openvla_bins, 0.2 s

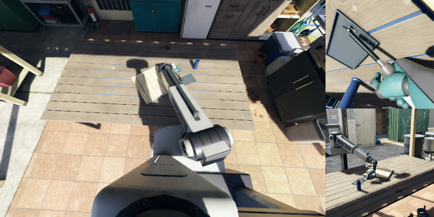R 178 -389 1032, 88 -45 13, -6 18 98, 0, tips 35 65 102, 18 32 74, 5 29 74, -8 26 68, -19 27 69. Base. Camera 884, 0 -36 -93

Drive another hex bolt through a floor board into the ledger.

126 129 125 137 139 127 0 128 128 128 128 128 128 128 128 128 128 128 128 128 128 128 128 128 128
